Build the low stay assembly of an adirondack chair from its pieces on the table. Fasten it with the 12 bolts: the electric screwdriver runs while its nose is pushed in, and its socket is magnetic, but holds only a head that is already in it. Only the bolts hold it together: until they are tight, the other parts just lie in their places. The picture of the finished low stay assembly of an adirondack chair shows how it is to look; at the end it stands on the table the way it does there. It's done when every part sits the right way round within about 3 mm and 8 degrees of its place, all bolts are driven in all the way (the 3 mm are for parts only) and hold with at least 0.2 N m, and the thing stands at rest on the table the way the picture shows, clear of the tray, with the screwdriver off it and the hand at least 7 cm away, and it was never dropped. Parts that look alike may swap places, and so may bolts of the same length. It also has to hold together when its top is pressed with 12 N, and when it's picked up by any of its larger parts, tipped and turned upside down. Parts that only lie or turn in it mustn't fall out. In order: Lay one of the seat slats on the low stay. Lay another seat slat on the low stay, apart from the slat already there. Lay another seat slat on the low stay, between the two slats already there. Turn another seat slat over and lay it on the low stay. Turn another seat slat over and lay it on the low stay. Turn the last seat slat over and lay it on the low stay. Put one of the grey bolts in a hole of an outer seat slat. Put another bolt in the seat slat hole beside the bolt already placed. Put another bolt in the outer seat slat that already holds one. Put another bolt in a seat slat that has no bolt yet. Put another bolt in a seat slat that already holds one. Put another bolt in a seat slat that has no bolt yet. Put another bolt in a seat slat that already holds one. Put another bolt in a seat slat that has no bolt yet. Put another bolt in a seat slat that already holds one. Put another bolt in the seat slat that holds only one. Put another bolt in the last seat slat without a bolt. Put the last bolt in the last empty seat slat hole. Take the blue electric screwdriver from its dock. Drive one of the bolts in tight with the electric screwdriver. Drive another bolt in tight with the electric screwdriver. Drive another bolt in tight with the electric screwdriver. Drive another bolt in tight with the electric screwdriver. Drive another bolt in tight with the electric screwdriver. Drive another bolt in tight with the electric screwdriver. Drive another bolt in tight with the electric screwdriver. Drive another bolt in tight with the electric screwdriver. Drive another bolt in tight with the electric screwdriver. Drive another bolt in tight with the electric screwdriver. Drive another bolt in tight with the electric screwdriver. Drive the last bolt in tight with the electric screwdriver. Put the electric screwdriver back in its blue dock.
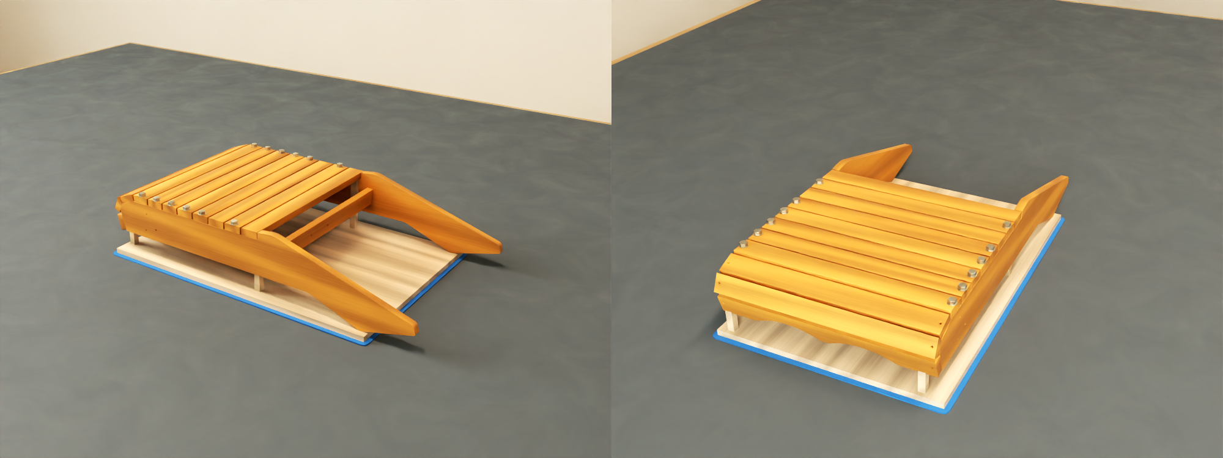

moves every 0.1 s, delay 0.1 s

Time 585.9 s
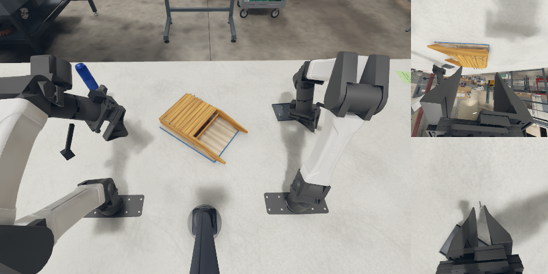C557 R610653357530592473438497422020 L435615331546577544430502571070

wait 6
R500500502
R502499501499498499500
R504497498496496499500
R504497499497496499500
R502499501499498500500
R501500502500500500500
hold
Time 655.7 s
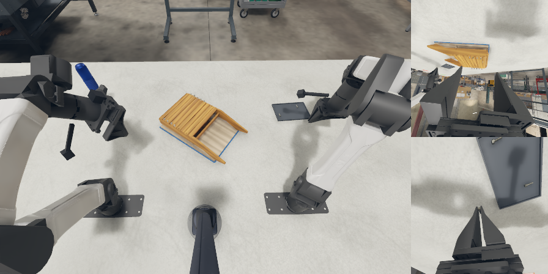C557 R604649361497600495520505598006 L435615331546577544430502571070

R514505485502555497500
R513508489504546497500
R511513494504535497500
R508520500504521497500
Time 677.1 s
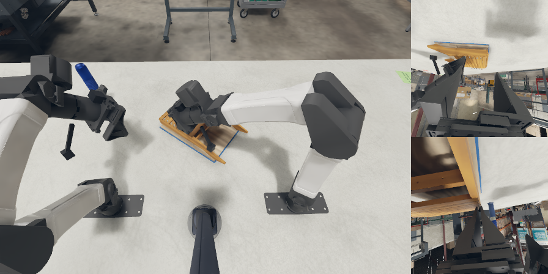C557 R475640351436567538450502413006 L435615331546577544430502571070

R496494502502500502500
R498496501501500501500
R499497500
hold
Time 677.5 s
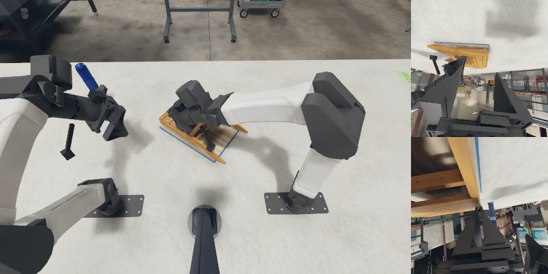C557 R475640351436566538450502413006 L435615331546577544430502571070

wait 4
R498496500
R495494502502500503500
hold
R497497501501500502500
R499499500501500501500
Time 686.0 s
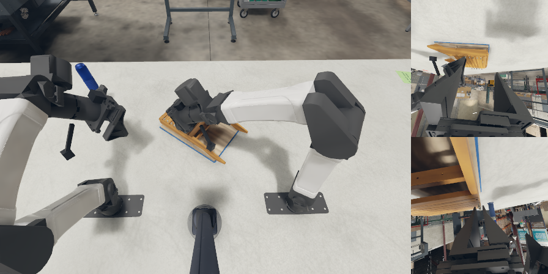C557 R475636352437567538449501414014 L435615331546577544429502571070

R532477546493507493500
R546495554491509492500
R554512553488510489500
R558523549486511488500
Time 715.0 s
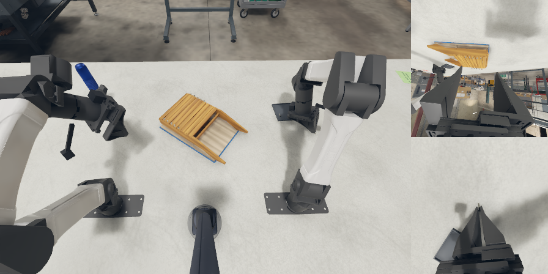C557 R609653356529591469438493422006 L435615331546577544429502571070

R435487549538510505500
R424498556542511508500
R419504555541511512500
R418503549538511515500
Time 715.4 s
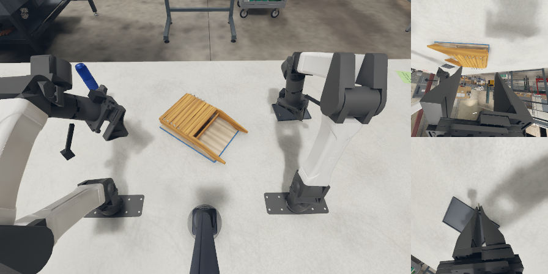C557 R591648369525597499435516426006 L435615331546577544429502571070

R418496543535510518500
R417489539534509520500
R415484535532507523500
R413481530530506524500
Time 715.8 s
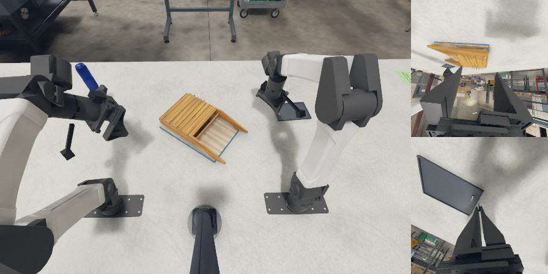C557 R569648379513596525429526435006 L435615331546577544429502571070

R412477525527505526500
R412474520525504528500
R412471514522503529500
R413469508520502530500
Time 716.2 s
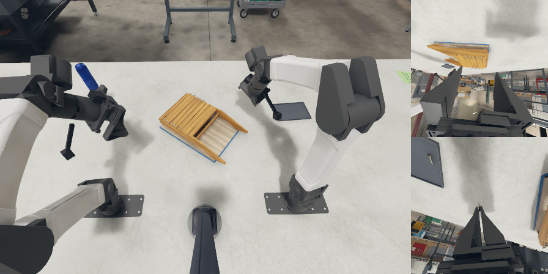C557 R546644384494589545423524441006 L435615331546577544429502571070

R413466502518501531500
R413464497516499531500
R416463491514498532500
R421465488512497532500
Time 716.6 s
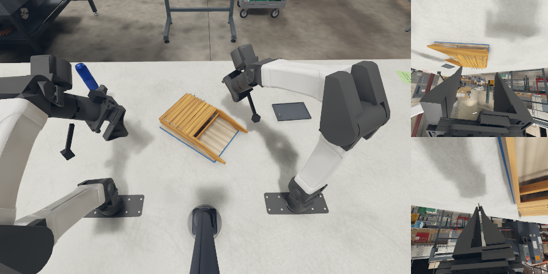C557 R524637383473578556420514442006 L435615331546577544429502571070

R430473488512497531500
R443487490510497527500
R464510493507499517500
R483526497503500507500
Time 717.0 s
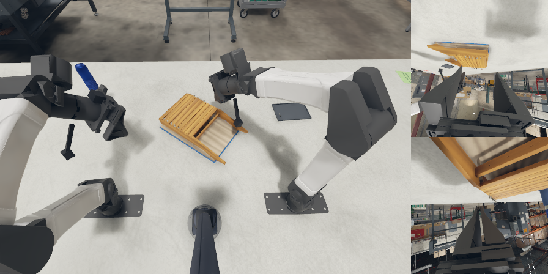C557 R507634379455566560420501439006 L435615331546577544429502571070

R495526500502501502500
R499519503501501500500
R499508504
R499498503501500500500
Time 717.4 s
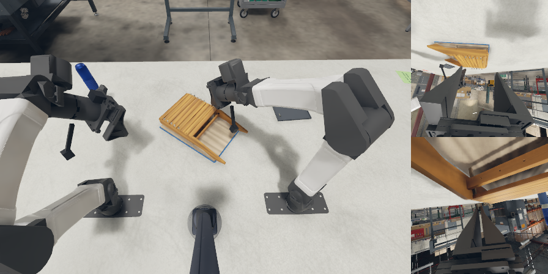C557 R506638379454564561420500440006 L435615331546577544429502571070

R499494503
R499494503
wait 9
R498494503
R497492506504499501500
R496491509506499501500
R497493507504499501500
R498496504502500501500
R499497502
R499498501
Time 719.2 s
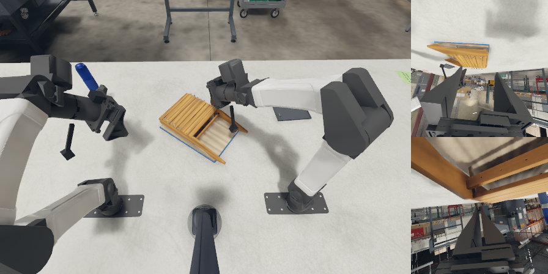C557 R506638379453563562420500440006 L435615331546577544429502571070

hold
hold
hold
hold
hold
R499497502
R497494505502501503500
R496493506
R497495505501501502500
R498497503501500501500
R499497503501500500500
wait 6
R499502502500500500500
R501510501498500498500
R501515501497500498500
R501517501496500497500
R501514501497500498500
R500505501499500499500
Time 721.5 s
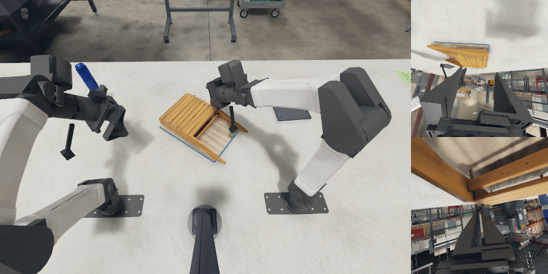C557 R507640379454565561420500439006 L435615331546577544429502571070

R500497501501500500500
hold
hold
hold
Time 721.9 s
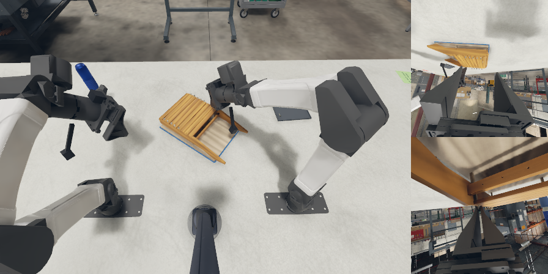C557 R506641379454565561420500439006 L435615331546577544429502571070

hold
hold
R500497502
R498502504
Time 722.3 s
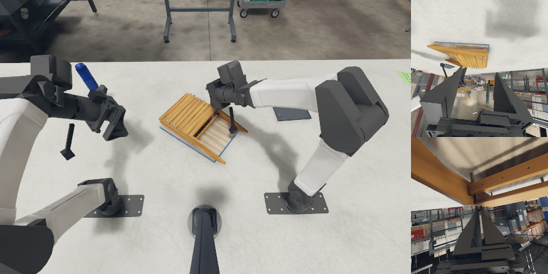C557 R506641379454565561420500439006 L435615331546577544429502571070

R495506506
R496503505
R498500504
R499498503
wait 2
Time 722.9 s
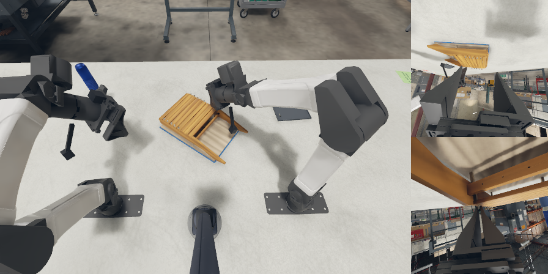C557 R506641380454565561420500439006 L435615331546577544429502571070

hold
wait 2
R499498503501500500514
R499498503501500500504
hold
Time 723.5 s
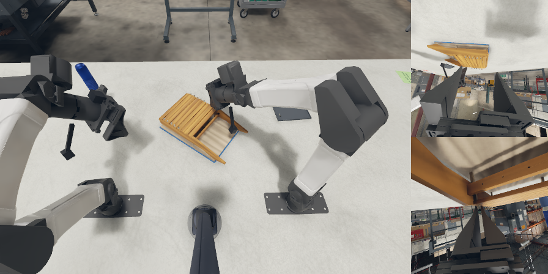C557 R506641380454565561420500439019 L435615331546577544429502571070

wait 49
R501491503
R505473505500502500500
R514464508496503498505
R529473511489504493500
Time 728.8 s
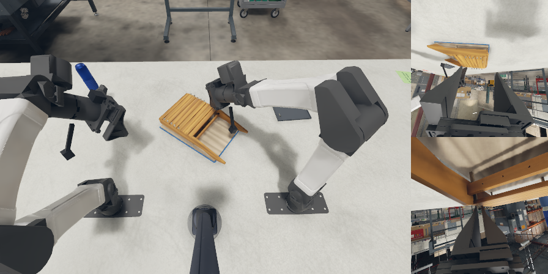C557 R507640380455566560420500440011 L435615331546577544429502571070

R546488515483507490497
R563509514477509488500
R574531508472510486500
R578544500467511486500
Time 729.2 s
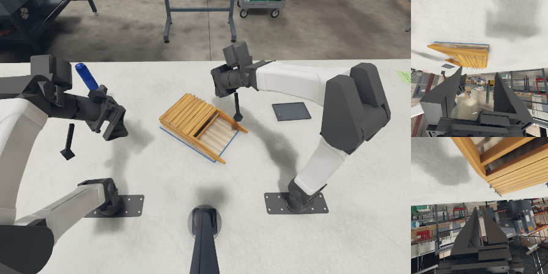C557 R514630387460569560416500445012 L435615331546577544429502571070

R579543492466511488500
R577532487467511491500
R574520484469511494500
R573514482469511497500
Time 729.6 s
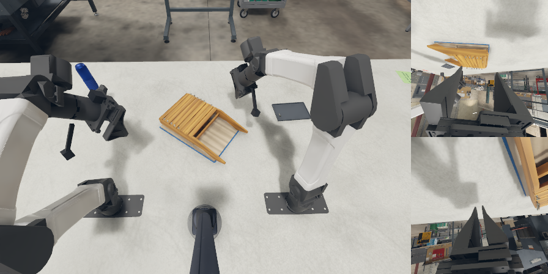C557 R539642390478588542409496460012 L435615331546577544429502571070

R572511478468512499500
R570509471467512501500
R568506463466513503500
R563502455465513506500
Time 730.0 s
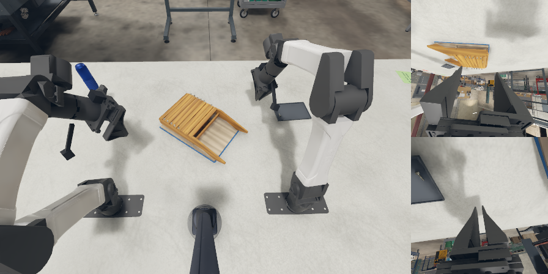C557 R560644388485596523404491475012 L435615331546577544429502571070

R555505455468512507500
R543520464476510507500
R529531476485506506500
R515530490494503503500
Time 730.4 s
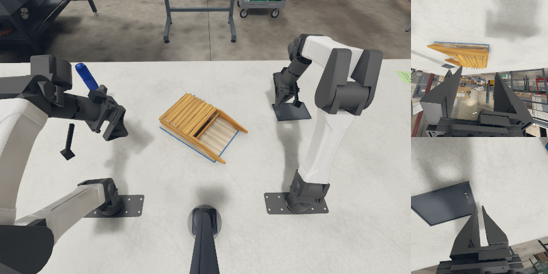C557 R578646379483599501402483493012 L435615331546577544429502571070

R505525499501501501500
R500519504
R499512506
R499505506
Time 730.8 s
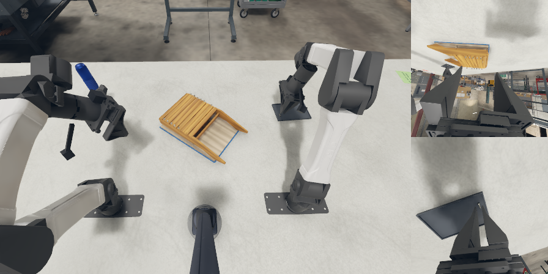C557 R580652377482598499402482496012 L435615331546577544429502571070

R499501504
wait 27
R498500501500498500500
R497500498500493500500
R497500496499488500500
R497500496500486500500
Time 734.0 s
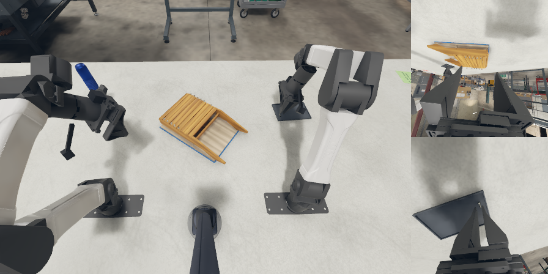C557 R580652378482598500402482494012 L435615331546577544429502571070

R497499496500487500500
R499499498500492500500
R500499500500498500500
R501499500
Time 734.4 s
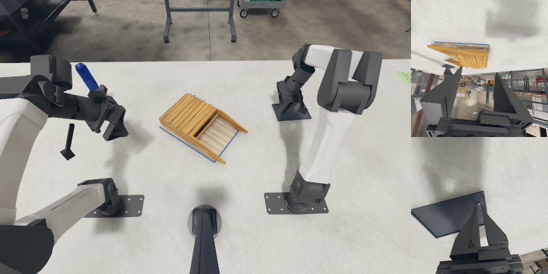C557 R580652378482598499403482486012 L435615331546577544429502571070

hold
hold
hold
R500499500500500500500
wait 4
R500504499499500500500
R500513497496500501500
R500518496494500501500
R500519495
R500519495494500501500
R500514497
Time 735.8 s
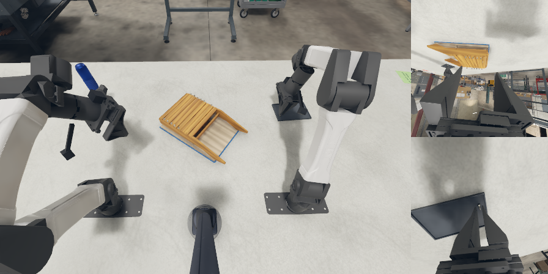C557 R580655377482598497403482487012 L435615331546577544429502571070

R499508499
R499505500499500500500
R499503500
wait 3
R500503500
R500503500499500500488
hold
hold
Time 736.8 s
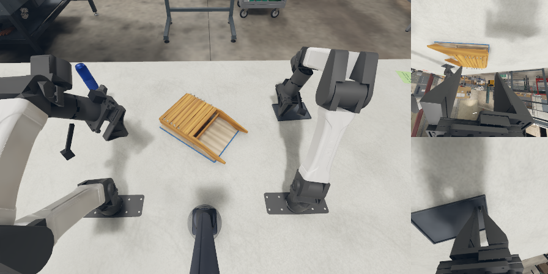C557 R581655377483598496402482486006 L435615331546577544429502571070

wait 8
R499495499499501501500
R502473497500505499500
R506457494500513497500
R510460492500529496500
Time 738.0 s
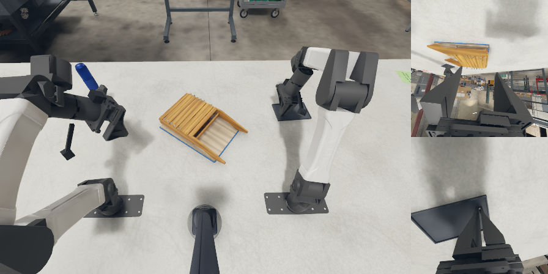C557 R581654376483598495402482488006 L435615331546577544429502571070

R514469490500544494500
R519479487500555493500
R520491484499561493500
R518498483497562494500
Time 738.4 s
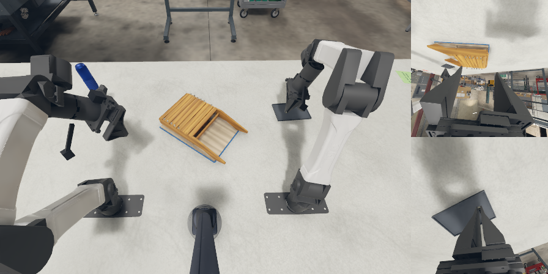C557 R585647373486599500404486525006 L435615331546577544429502571070

R517499488499561494500
R518496492501560494500
R520494494503560493500
R522493494504560494500
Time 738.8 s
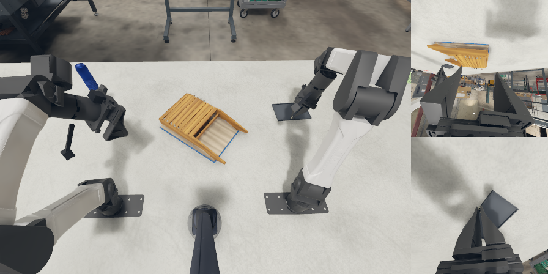C557 R589648367490600502428492569006 L435615331546577544429502571070

R524494494504560494500
R525496494504560495500
R525498494504559495500
R526500494504559496500
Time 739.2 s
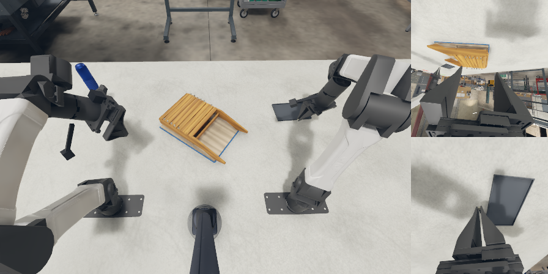C557 R594647364496600506470493595006 L435615331546577544429502571070

R527500493504559496500
R529500492505559496500
R530499491506559496500
R530499490506558496500
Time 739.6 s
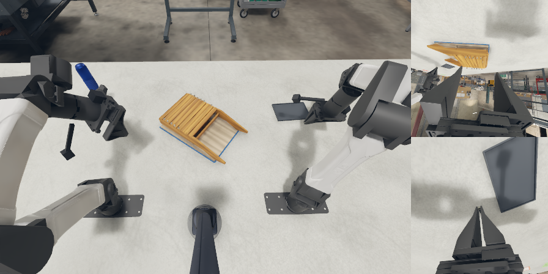C557 R599648360501600507513493599006 L435615331546577544429502571070

R529500490507555496500
R526504492507547496500
R522510495507537496500
R515518499506522497500
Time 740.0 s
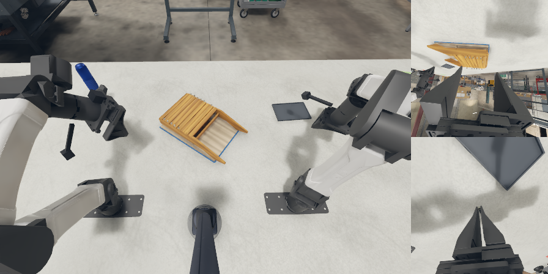C557 R606650356507599509558488581006 L435615331546577544429502571070

R509523503505511498500
R505520504504503498500
hold
R504506505
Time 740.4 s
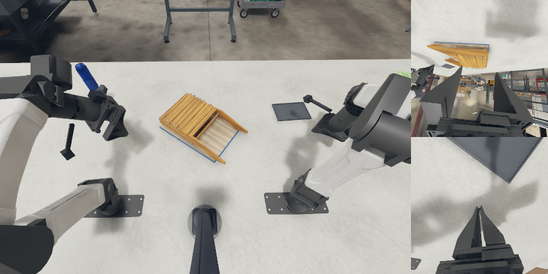C557 R607654356509599512563485576006 L435615331546577544429502571070

R504501504501500499500
R503500502
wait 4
R502502500
R500508499498500501500
R499512497496500502500
R498514497496500503500
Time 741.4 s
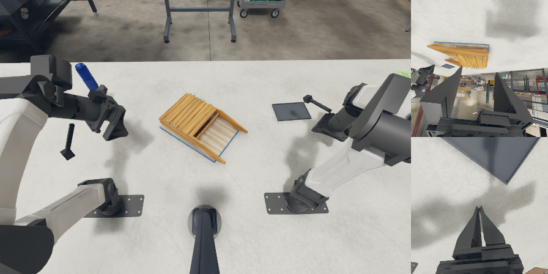C557 R608655357510599512563484576006 L435615331546577544429502571070

hold
R500506500498500501500
R501501502500500500500
R501500502
hold
hold
hold
hold
R501502501
R500504500499500501500
R499506500498500501500
R499507500
hold
R501504500499500500500
R501503500
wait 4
R501503501500500500515
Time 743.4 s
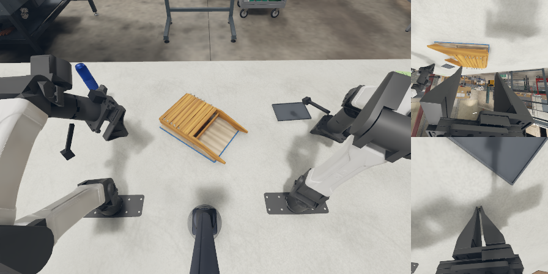C557 R607657356508599510563487576006 L435615331546577544429502571070

R501503501500500500506
R500503499499500501500
hold
hold
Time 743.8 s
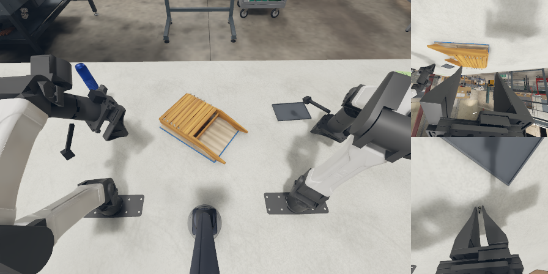C557 R608657357509599511563485576012 L435615331546577544429502571070

hold
hold
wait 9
R496495496497497501508
R493480494496492500500
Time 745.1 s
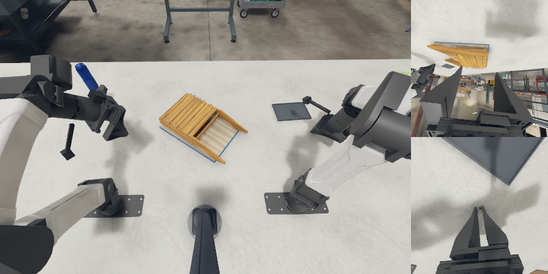C557 R608657357509599511563486576012 L435615331546577544429502571070

R491475492494480498500
R488479490492465497500
R487483490491452496500
R486487488491443495500
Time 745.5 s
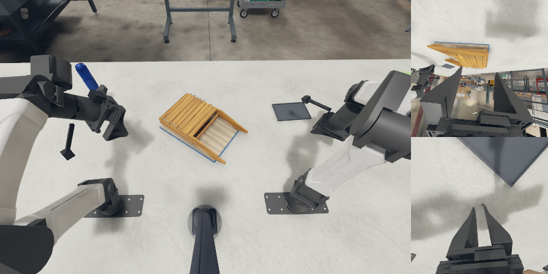C557 R605652356508599508548489587020 L435615331546577544429502571070

R487489484489440496500
R489491482488439497500
R491492481487440498500
R494493481487441498500
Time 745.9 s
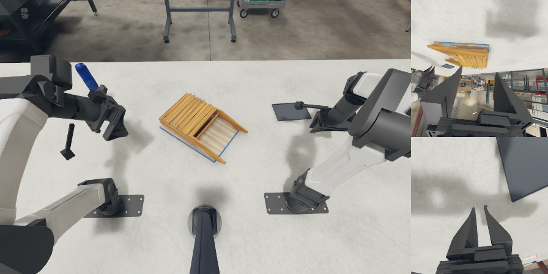C557 R602649353509600505501495600020 L435615331546577544429502571070

R495493481486441499500
R497493482486442500500
R499493483486442500500
R501495484486442501500
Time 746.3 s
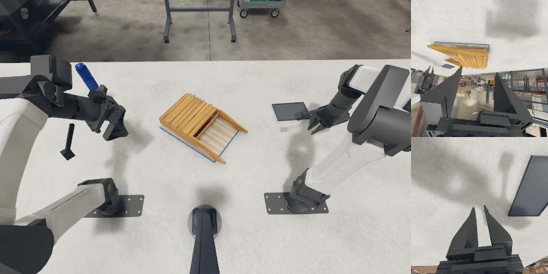C557 R600647350508600499454504589020 L435615331546577544429502571070

R503495485485442501500
R505496487485442501500
R508497491484443501500
R510498494484443502500
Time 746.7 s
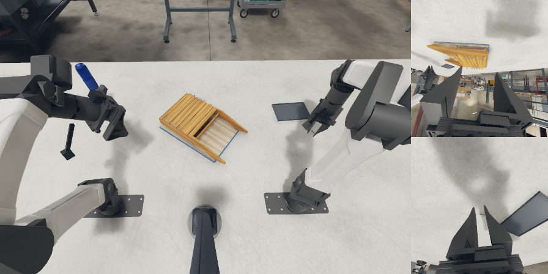C557 R600646347509599492418512556020 L435615331546577544429502571070

R512500497484443502500
R513502501483443502500
R514503504483443502500
R515504509482443501500
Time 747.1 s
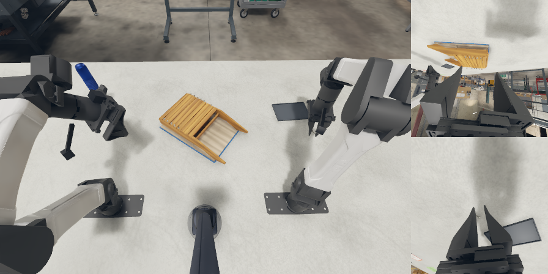C557 R602647346513598485402514511020 L435615331546577544429502571070

R516505514482444501500
R518505519482444501500
R518506523482445501500
R518507528482445500500
